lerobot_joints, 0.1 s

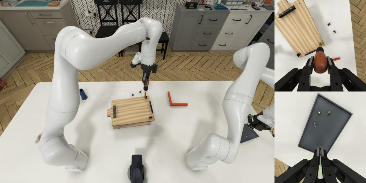R joints -27 60 68 103 -62 64 -110, 251 -757 805, 0 0 -100, 74 67 0, 2. L joints 49 35 7 64 -4 81 -114, 452 -62 1037, 1 -1 -100, 95 -31 1, 34. Camera -84 -1 1581, 63 -1 -77, -1 -100 0
{"right_j1.pos": -27.4, "right_j2.pos": 59.6, "right_j3.pos": 67.9, "right_j4.pos": 102.9, "right_j5.pos": -62.2, "right_j6.pos": 64.4, "right_j7.pos": -110.2, "right_grip.pos": 2, "left_j1.pos": 48.5, "left_j2.pos": 34.6, "left_j3.pos": 7.0, "left_j4.pos": 64.0, "left_j5.pos": -4.0, "left_j6.pos": 81.0, "left_j7.pos": -113.8, "left_grip.pos": 40}

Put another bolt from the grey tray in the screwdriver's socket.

{"right_j1.pos": -27.4, "right_j2.pos": 59.6, "right_j3.pos": 67.9, "right_j4.pos": 102.9, "right_j5.pos": -62.2, "right_j6.pos": 64.4, "right_j7.pos": -110.2, "right_grip.pos": 0, "left_j1.pos": 48.8, "left_j2.pos": 34.2, "left_j3.pos": 7.4, "left_j4.pos": 63.3, "left_j5.pos": -4.2, "left_j6.pos": 82.0, "left_j7.pos": -115.4, "left_grip.pos": 0}
